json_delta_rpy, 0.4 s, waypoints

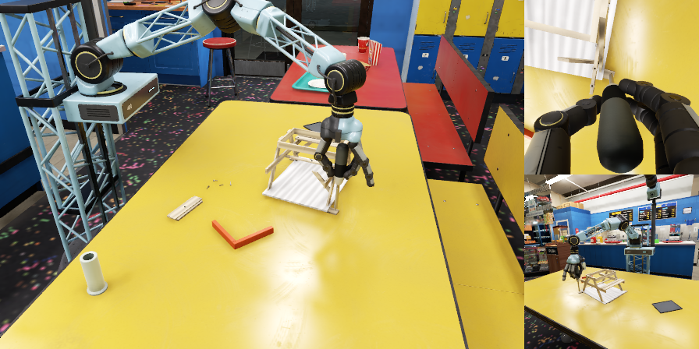R 899 -274 154, 2 -1 -100, 98 -18 2, 24, tips 0 -22 175, 30 19 177, 0 25 178, -30 95 176. Base. Camera 826 -1326 729, -12 86 -49, 99 14 -1

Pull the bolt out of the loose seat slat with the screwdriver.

{"arm": {"position": {"x": 5.9, "y": 0.8, "z": 0.0}, "rotation": {"roll": 0.0, "pitch": 0.1, "yaw": 36.6}, "grip": 0.06, "thumb": {"thumb_x": 0.0, "thumb_y": 23.3, "thumb_z": -9.5}, "index": {"index_x": 0.0, "index_y": -20.1, "index_z": -9.0}, "middle": {"middle_x": 0.0, "middle_y": -20.5, "middle_z": -7.1}}, "base": {"forward": -0.3, "left": 0.1, "turn_left": 0.0}}
